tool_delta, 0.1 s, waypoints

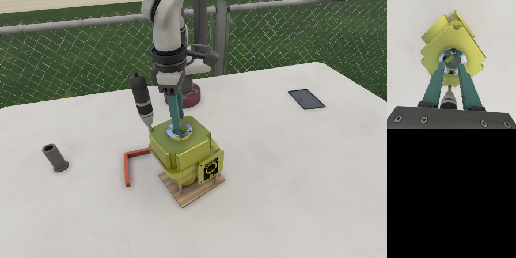R -49 322 412, 2 100 3, -17 3 -98, 26. Camera 561, -2 65 76, 100 4 0

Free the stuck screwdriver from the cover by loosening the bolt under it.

R473500503500481501500
